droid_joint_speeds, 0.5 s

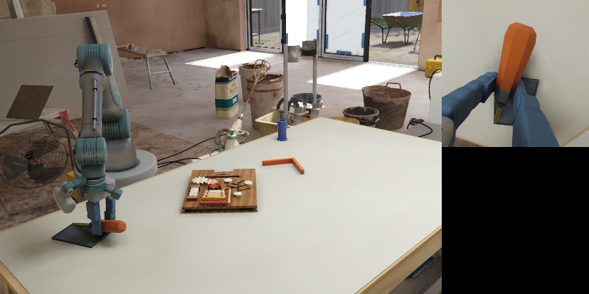R joints 34 37 90 -5 55 135, 508 -347 34, -8 -2 -100, 23 -97 0, 33. Torso joints 16. Base. Camera 1688 -879 713, -71 62 -34, 67 74 -5

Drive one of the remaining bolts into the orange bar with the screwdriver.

[0.01, 0.00, 0.00, 0.00, -0.01, -0.01, 0.78, 0.000, 0.000, 0.000, 0.000]
